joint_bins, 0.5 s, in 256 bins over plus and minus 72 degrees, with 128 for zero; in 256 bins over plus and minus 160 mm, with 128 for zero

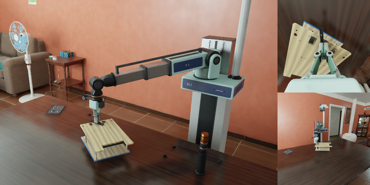R joints 32 83 139 168 1 -82 -124, 705 -398 100, 2 0 -100, -100 -5 -2, 0. Torso joints 690. Base. Camera 1734 568 792, -78 -52 -35, -56 83 3

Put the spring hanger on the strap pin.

127 130 127 127 128 126 140 0 128 128 128 128
